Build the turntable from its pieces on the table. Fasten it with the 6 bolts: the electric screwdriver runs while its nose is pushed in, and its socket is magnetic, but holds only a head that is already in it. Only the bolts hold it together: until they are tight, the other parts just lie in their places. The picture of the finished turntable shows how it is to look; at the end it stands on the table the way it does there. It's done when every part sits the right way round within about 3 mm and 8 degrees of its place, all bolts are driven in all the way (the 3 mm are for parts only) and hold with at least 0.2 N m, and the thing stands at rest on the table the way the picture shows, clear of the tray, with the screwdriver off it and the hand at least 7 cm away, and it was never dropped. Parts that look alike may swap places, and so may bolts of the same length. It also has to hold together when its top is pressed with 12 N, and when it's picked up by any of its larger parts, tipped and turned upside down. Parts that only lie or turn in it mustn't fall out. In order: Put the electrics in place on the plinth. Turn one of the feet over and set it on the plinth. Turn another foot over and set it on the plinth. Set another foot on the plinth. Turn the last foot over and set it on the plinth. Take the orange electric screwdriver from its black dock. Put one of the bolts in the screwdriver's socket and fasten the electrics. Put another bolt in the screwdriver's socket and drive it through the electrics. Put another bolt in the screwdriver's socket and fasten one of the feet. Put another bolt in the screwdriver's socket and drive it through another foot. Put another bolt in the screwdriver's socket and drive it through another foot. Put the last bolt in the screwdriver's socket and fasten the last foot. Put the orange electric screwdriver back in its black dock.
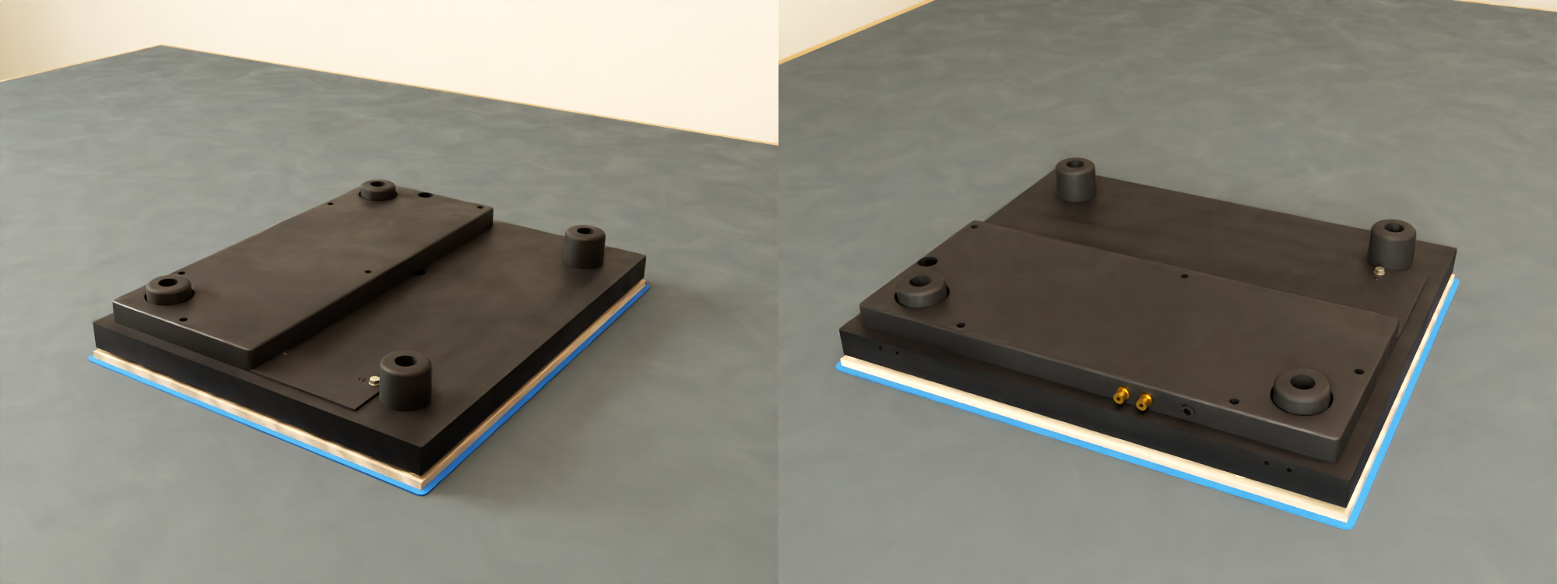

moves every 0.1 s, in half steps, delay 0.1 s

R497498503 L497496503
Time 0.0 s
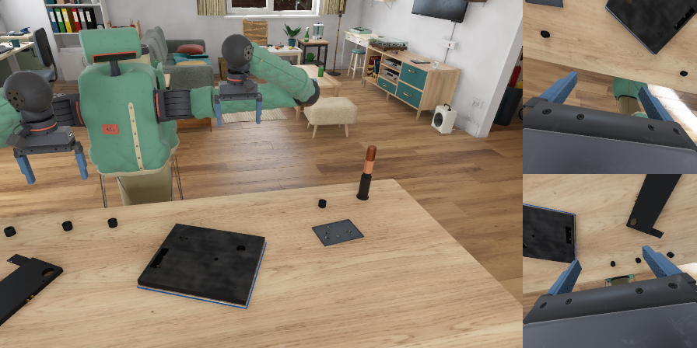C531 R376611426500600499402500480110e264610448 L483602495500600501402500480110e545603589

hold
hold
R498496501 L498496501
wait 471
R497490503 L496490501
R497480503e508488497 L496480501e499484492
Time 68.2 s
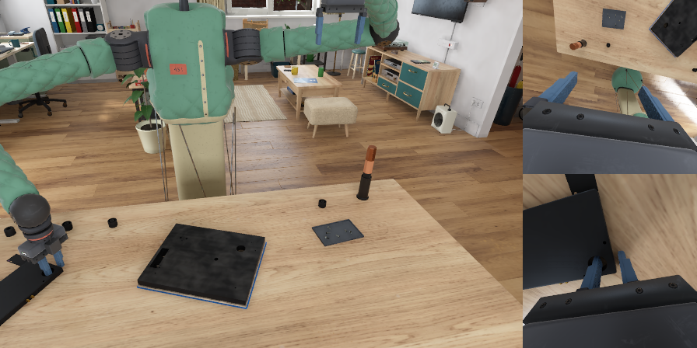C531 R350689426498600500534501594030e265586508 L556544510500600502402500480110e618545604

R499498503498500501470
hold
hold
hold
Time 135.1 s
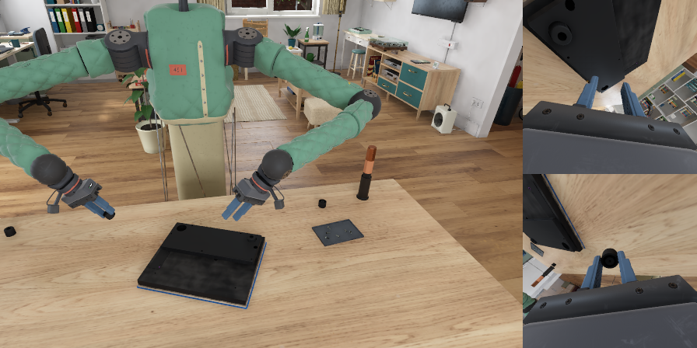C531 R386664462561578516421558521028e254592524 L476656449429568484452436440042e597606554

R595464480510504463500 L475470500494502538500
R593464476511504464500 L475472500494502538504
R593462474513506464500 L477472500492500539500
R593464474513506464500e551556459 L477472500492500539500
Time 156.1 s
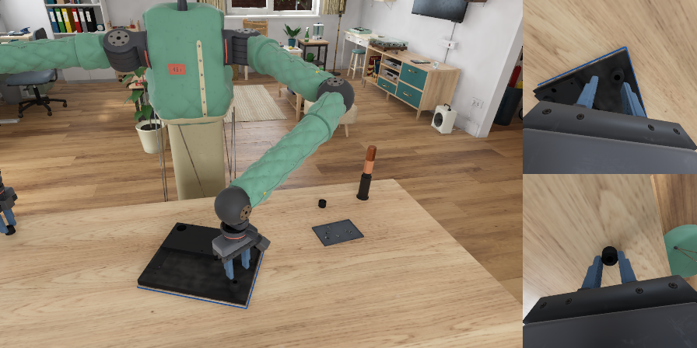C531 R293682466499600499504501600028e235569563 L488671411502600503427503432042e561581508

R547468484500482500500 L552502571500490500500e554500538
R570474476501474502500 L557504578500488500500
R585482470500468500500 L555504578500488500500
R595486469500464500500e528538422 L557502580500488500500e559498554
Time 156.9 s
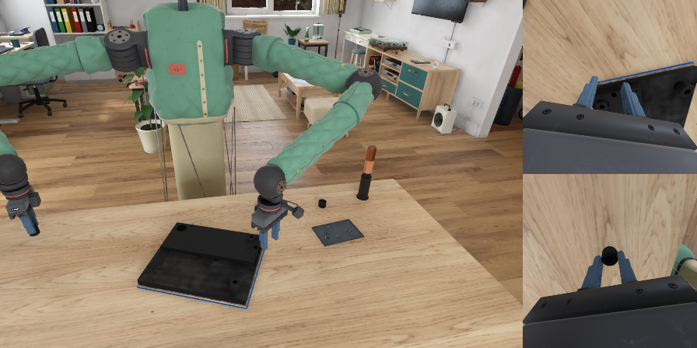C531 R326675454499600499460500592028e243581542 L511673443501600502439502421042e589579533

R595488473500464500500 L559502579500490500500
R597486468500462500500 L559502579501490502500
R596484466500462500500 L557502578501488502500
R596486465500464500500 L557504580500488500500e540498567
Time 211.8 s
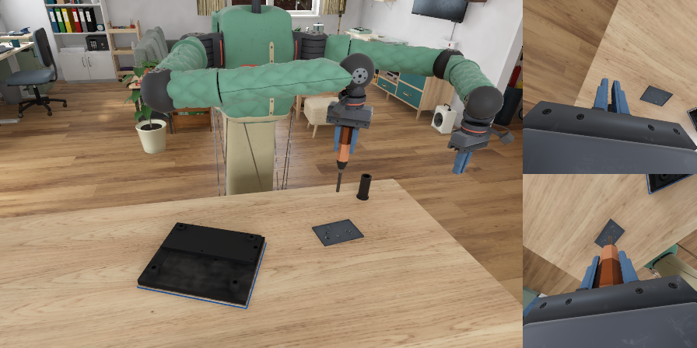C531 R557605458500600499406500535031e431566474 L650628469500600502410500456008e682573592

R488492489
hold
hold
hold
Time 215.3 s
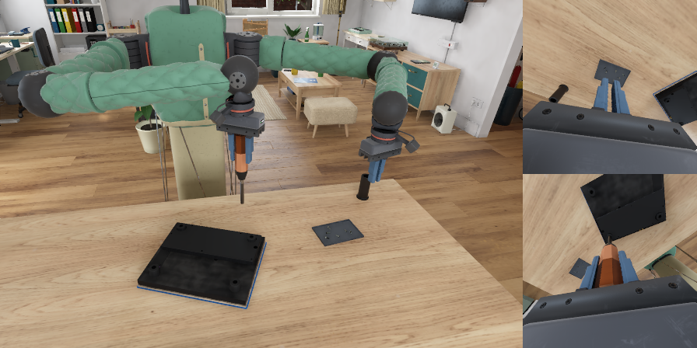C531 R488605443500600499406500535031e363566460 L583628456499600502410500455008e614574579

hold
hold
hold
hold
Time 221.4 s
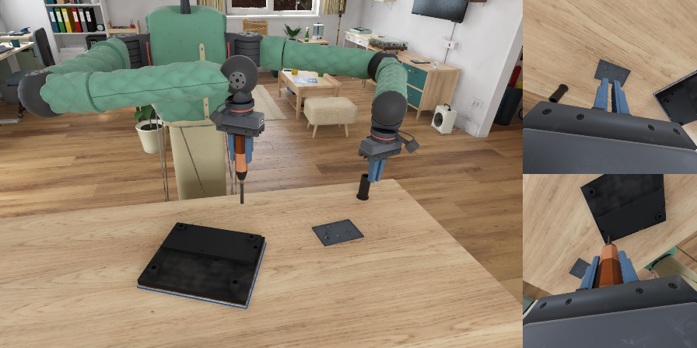C531 R487604442500600499406500535031e363566460 L582629456500600502410500455008e615574579

L491532512500506500500
L488550519500510500500
L486568526500512500500
L486582528500514500500
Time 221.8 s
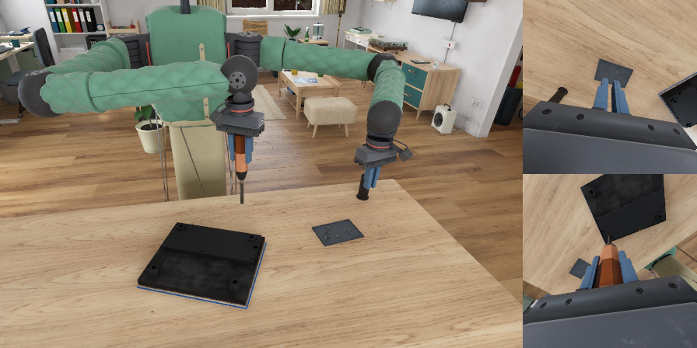C531 R487604442500600499406500535031e363566460 L580639459500600502408500462008e615577581

L485584524498514501500e497526499
L484584522498516501500
L484584522499516498500
L483586525499514498500
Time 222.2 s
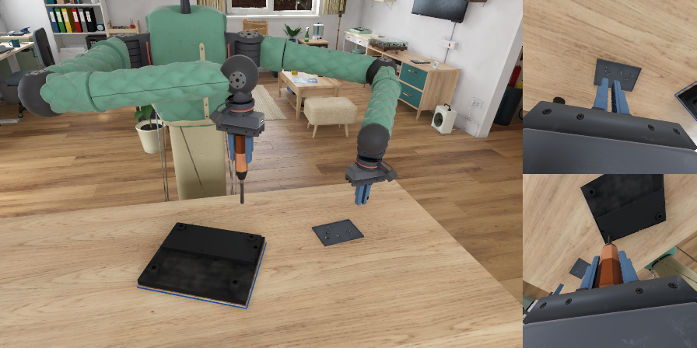C531 R487604442500600499406500535031e363566460 L577660464500600502404501473008e615582584

L483580525500514500500
L488576525500514500500e495524491
L488564521498512501500
L491546516498508501500
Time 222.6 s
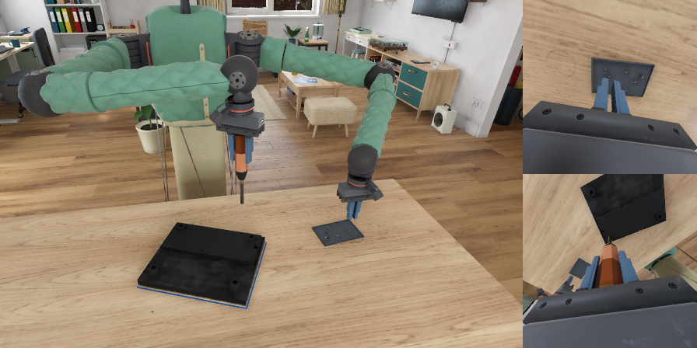C531 R487604442500600499406500535031e363566460 L575675469500600501402501482008e615586585

L493528511500506500500
L494514508
hold
hold
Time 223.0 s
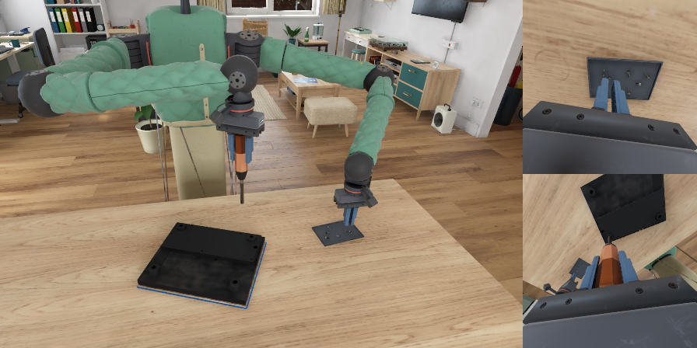C531 R487604442500600499406500535031e363566460 L574680470500600501401500484008e615588585

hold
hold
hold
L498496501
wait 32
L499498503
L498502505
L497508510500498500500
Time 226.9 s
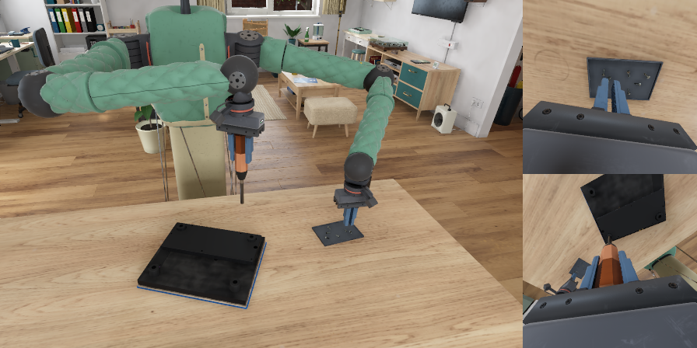C531 R487604442500600499406500535031e363566460 L574680470500600501401500484008e615588585

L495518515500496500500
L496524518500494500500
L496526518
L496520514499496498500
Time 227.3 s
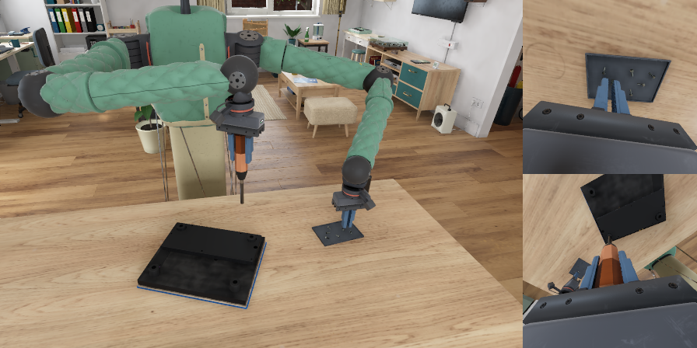C531 R487604442500600499406500535031e363566460 L574686474500600502402500481008e615590587

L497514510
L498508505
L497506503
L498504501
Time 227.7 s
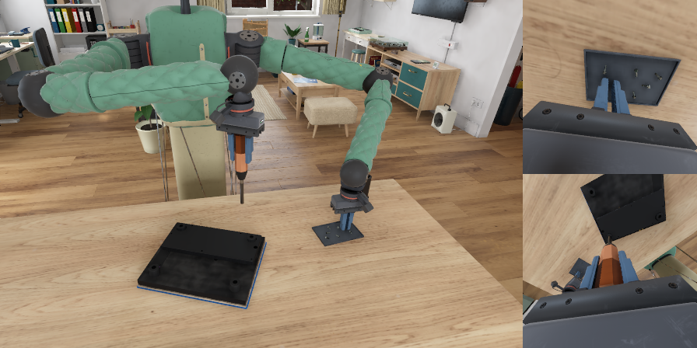C531 R487604442500600499406500535031e363566460 L574689474501600501402501480008e615591587

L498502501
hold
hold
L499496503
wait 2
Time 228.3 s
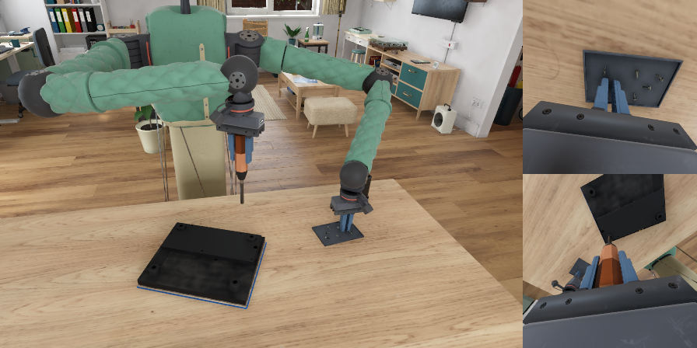C531 R487604442500600499406500535031e363566460 L574689474501600501402501480008e615591587

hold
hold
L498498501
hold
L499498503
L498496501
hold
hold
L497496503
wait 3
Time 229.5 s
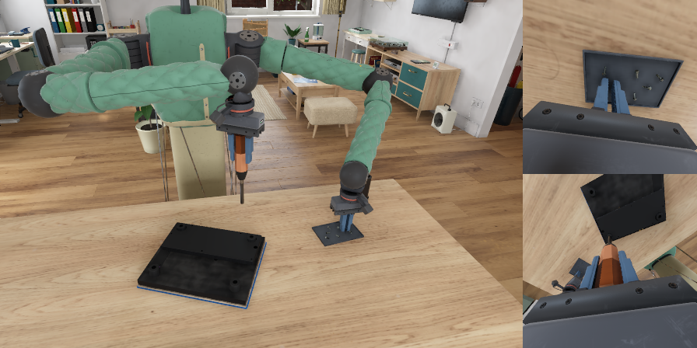C531 R487604442500600499406500535031e363566460 L574689474501600501402501480008e615591587

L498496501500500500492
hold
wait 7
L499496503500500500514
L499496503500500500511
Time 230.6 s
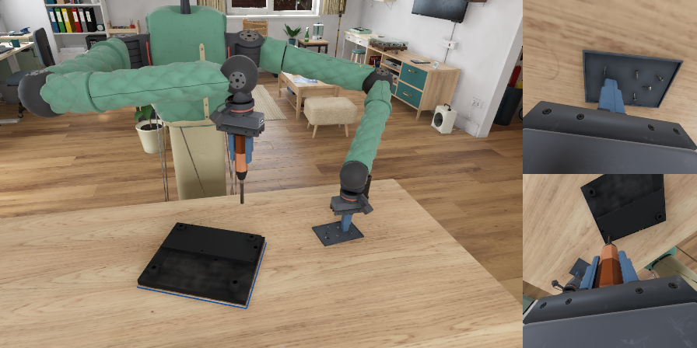C531 R487604442500600499406500535031e363566460 L574689474501600501402501480000e615591587

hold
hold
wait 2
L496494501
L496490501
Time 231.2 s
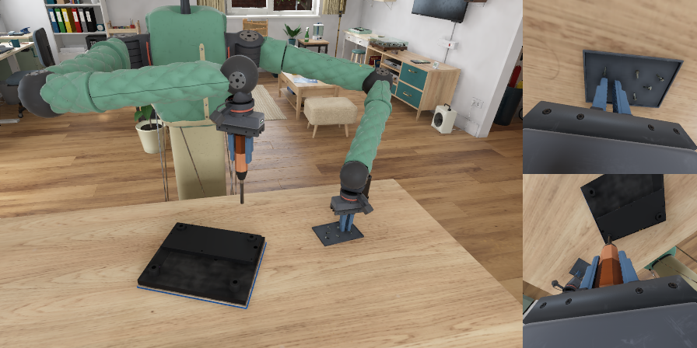C531 R487604442500600499406500535031e363566460 L574689474500600501402501480011e615591587

L498486501
L499482498
L500478494
L502472487
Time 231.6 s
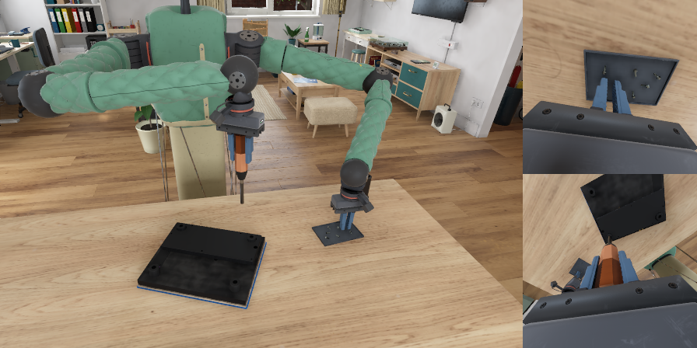C531 R487604442500600499406500535031e363566460 L574686473500600501402501480011e615590587

L502468482500500500503
L502468480
L500472483
L500478487500500500495
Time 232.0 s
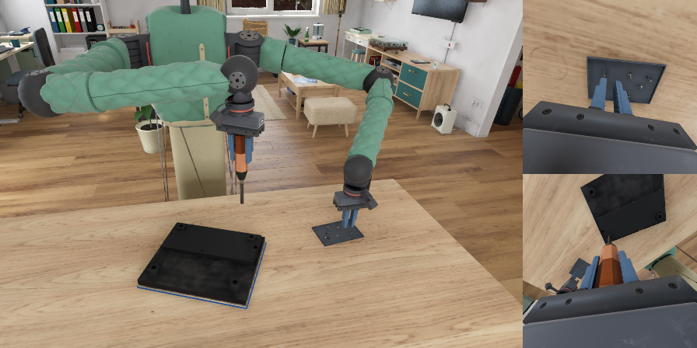C531 R487604442500600499406500535031e363566460 L575681469500600501402501480014e615589585

L500484494
L499490498
L498496501500500500504
hold
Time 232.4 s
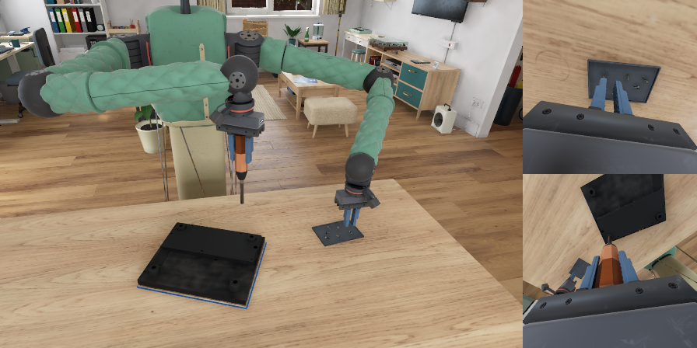C531 R487604442500600499406500535031e363566460 L575679468500600502402500480014e614589584

hold
hold
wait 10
L497494503
L496494506
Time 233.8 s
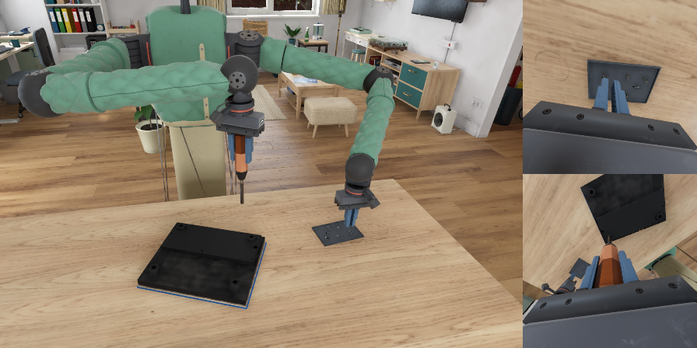C531 R487604442500600499406500535031e363566460 L575679468500600502402500480008e614589584

L496496508
L496496508
L498496507
L498496505
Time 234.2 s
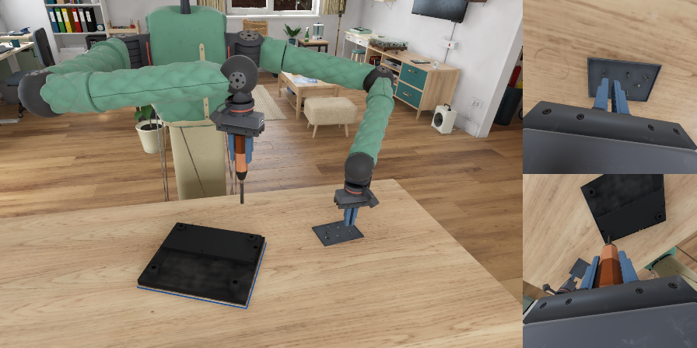C531 R487604442500600499406500535031e363566460 L575679470500600502402500480008e615589585

hold
hold
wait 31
L497496503499502498500
L495496504499506498500
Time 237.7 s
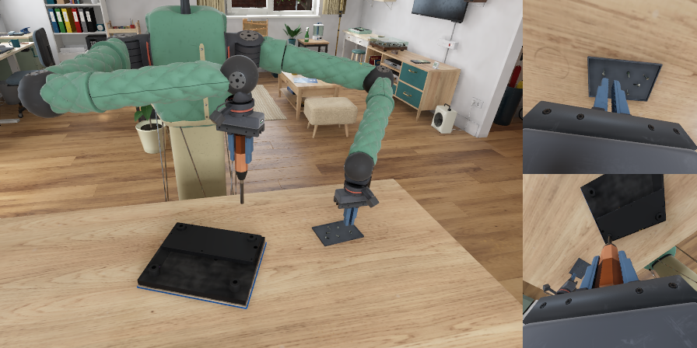C531 R487604442500600499406500535031e363566460 L574679470501600501402501481008e615589585

L492496507500512500500
L488496508500516500500
L485496512500522500500
L481496513500528500500
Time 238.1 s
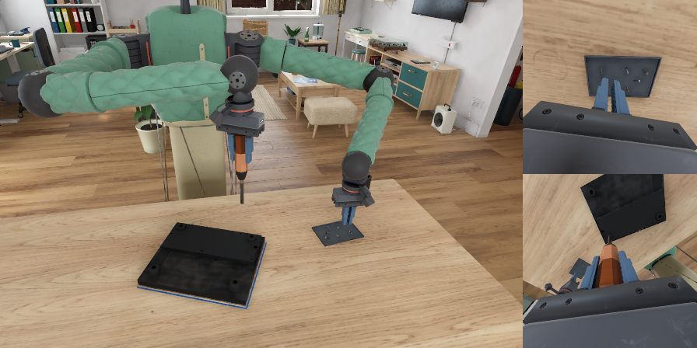C531 R487604442500600499406500535031e363566460 L572679471501600501400501492008e615589586

L480496515500530500500
L481496513500528500500e497500491
L483498512500524500500
L486496509500520500500
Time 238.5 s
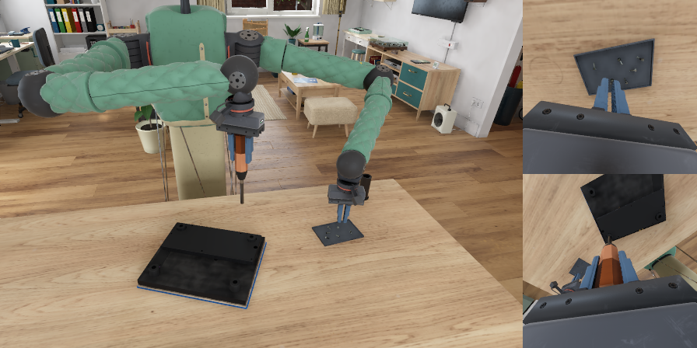C531 R487604442500600499406500535031e363565460 L569679474501600501401501513008e615588586

L489498506500514500500
hold
hold
hold
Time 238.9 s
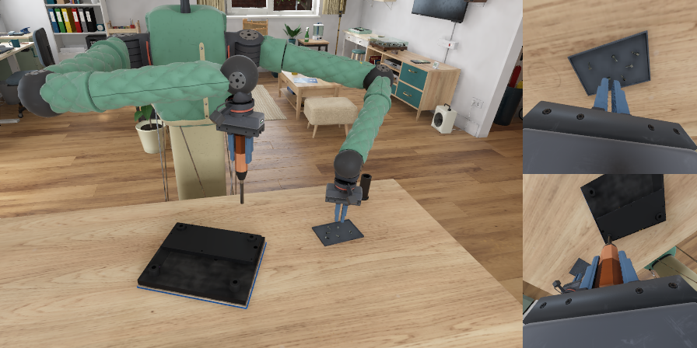C531 R487604442500600499406500535031e363566460 L568680474501600501402501519008e615588587

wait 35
L497498503
L498500505
L500508511500498500500
L501518515500496500500
L500524517498494501500
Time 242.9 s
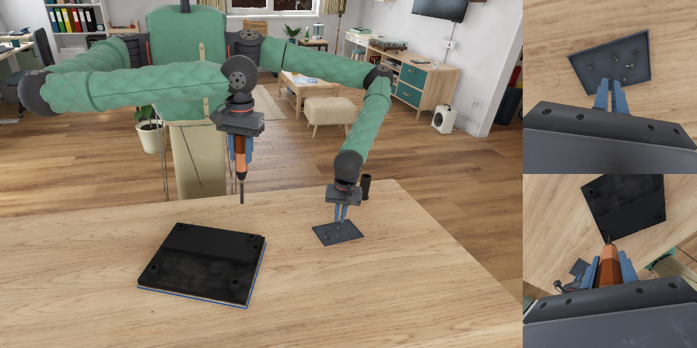C531 R487604442500600499406500535031e363566460 L568681476501600501402500518008e615589588

L500526519498494501500
L500522517500496500500
L499516509
L498510505
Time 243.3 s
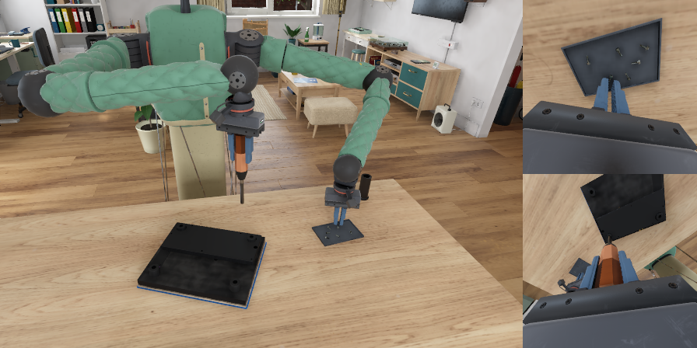C531 R487604442500600499406500535031e363566460 L568687479500600501401500514008e615590589

L499506503
L499504503
L498502501
hold
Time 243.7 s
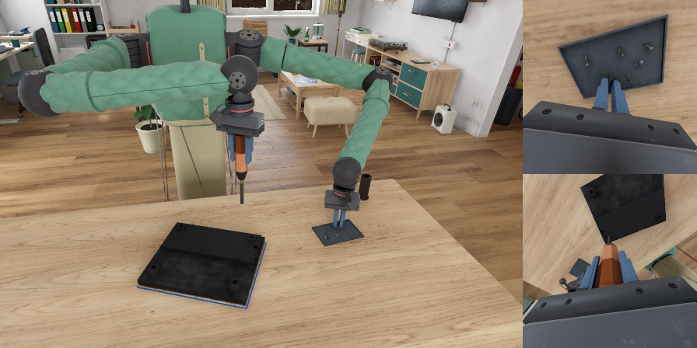C531 R487604442500600499406500535031e363566460 L568689479500600501401500514008e615591589

hold
L497496503
hold
hold
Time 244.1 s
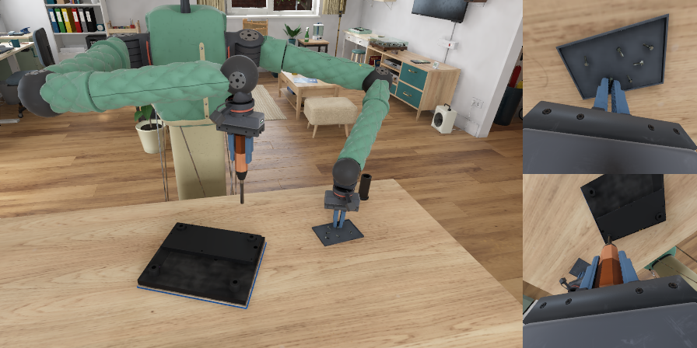C531 R487604442500600499406500535031e363566460 L568689479500600501401500514008e615591589

hold
hold
L499498503
hold
L499498503
L498496501
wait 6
L499496503499498498492
hold
L499496503500500500500
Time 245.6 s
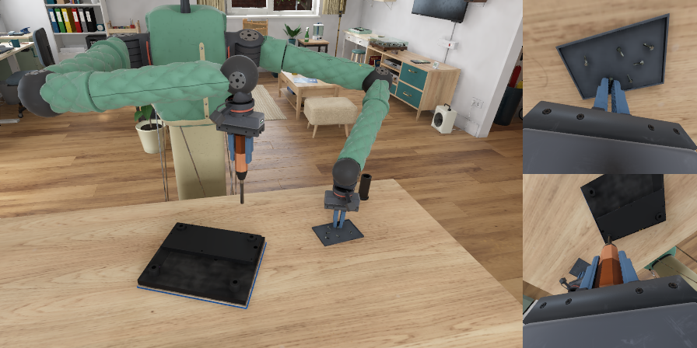C531 R487604442500600499406500535031e363566460 L568689479501600501401501514005e615591589

hold
hold
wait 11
R497494503 L496494501
R497490503 L497490503
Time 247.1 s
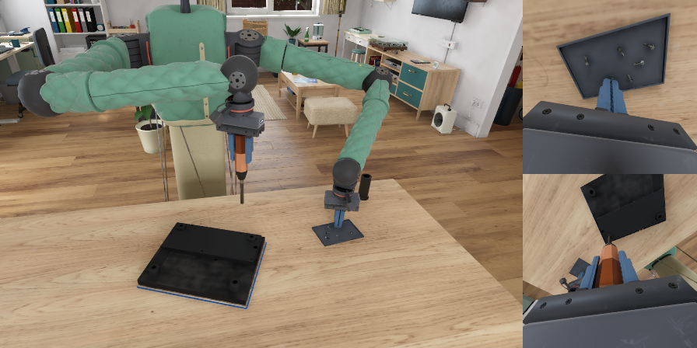C531 R487604442500600499406500535031e363566460 L568689479501600501401500514002e615591589

R497484503 L498482501
R497476503 L497472499498500501500
R501466504 L489464493492500501500
R508462504 L480464490485500501500
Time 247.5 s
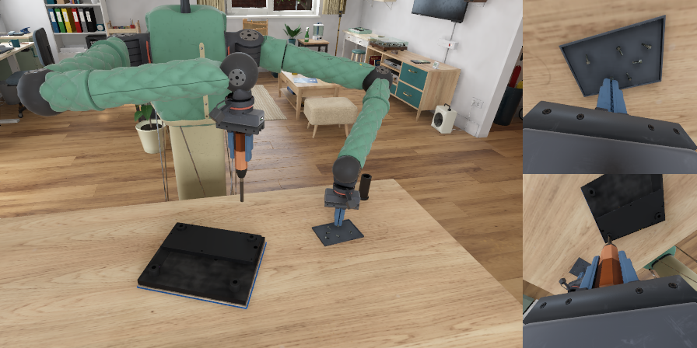C531 R488601443500600499406500535031e363564460 L568685478500600499401500514002e616590591

R523470505 L468466486479498501500
R537486508 L459470480472498504500
R555504513 L451474475465498504500
R569518516 L448478472463498504500
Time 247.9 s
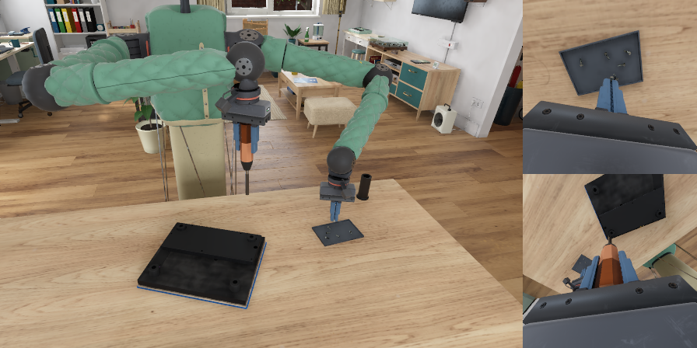C531 R494598444500600499406500535031e372562460 L561679475499598483401501513002e617589594

R573528515498500501500 L447476470463500504500
R570534514 L445474470463500504500
R557534512 L448472472463498504500e497512497
R537530510 L446472472461498505500
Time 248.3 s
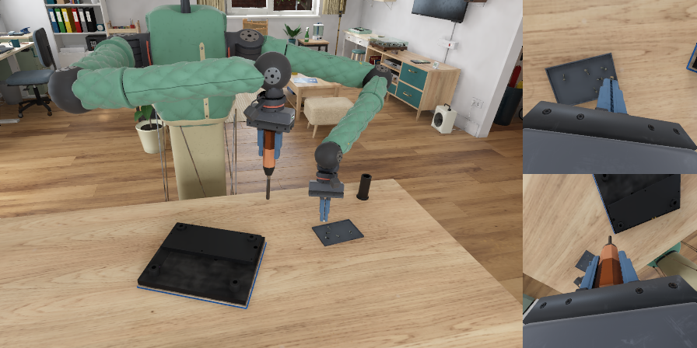C531 R509605446499600499406500535031e386565462 L551675468497591458401502511002e617591596

R519522506 L445472470461500505500
R505514502499502498500 L446474472461500503500
R501506502 L448476472461498503500
L450476471461498505500
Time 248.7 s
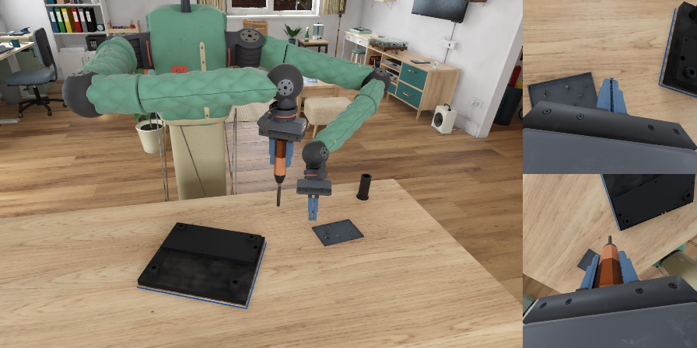C531 R513610447500600498407500536031e388567462 L540670462495575435401502510002e615596596

R499498503 L450474473463498504500e488542485
R497498503 L448472473463498504500
L447470474461498503500
L447468474461498503500
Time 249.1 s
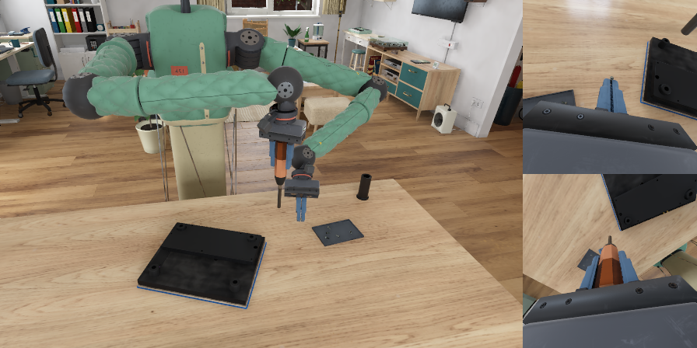C531 R514611447500600498407500536031e388568462 L530665456494555417400501508002e613606594

R497496503 L447470476461500505500
L450472477463500504500
L455474482467498503500e471564485
R498494501 L463478485473498503500
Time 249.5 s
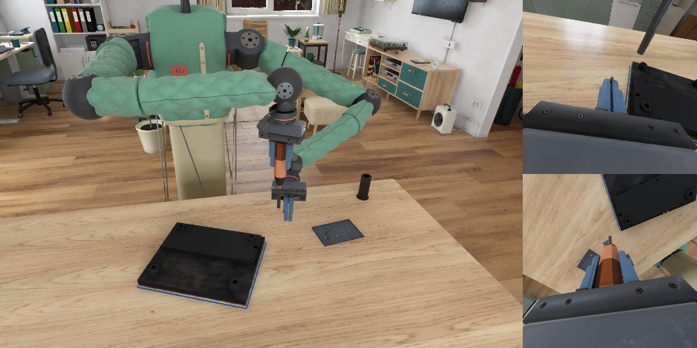C531 R513612447500600498407500536031e388568462 L518659450493529405400500507002e607619592

L475484490481498500500
L483490495487500500500
hold
R497494503
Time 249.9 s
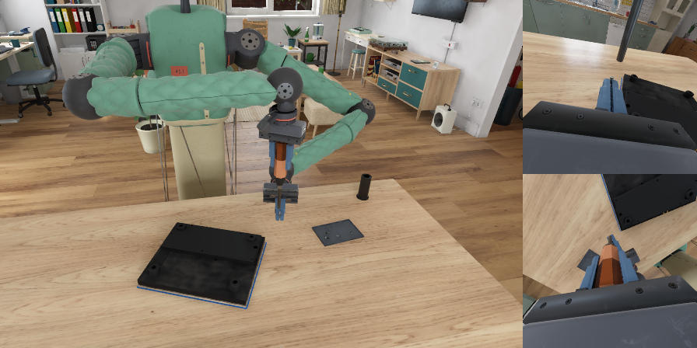C531 R514612447500600498407500536031e388568462 L515657448493520402400500507002e605625591

hold
hold
hold
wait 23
R497498503
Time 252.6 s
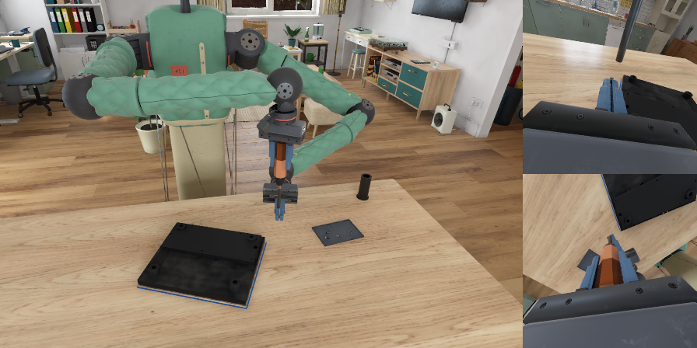C531 R513612447500600498407500536031e388568462 L515657448493519402400500507002e605625591

R498504505
R500510506
R503516508
R503516508
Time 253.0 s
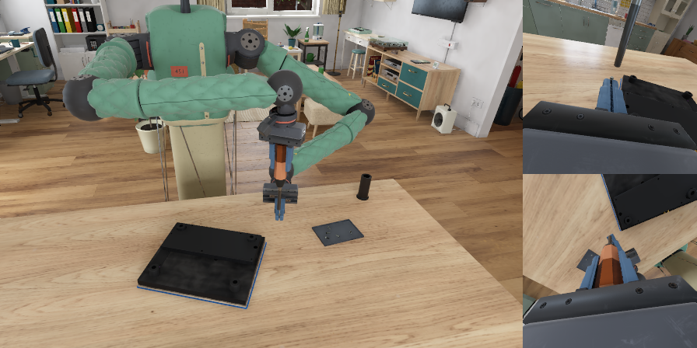C531 R514614448500600498407500536031e389569462 L515657448493519402400500507002e605625591

R501514508
R498508505
R496504501
R496502499
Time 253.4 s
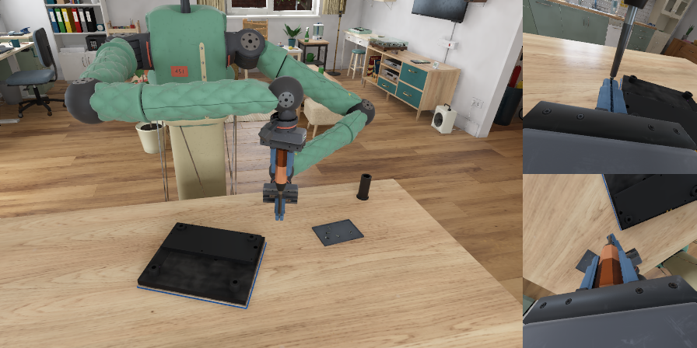C531 R514618448500600498407500536031e389571462 L515657448493519402400500507002e605625591

R498502501
R499502503
hold
R496498501
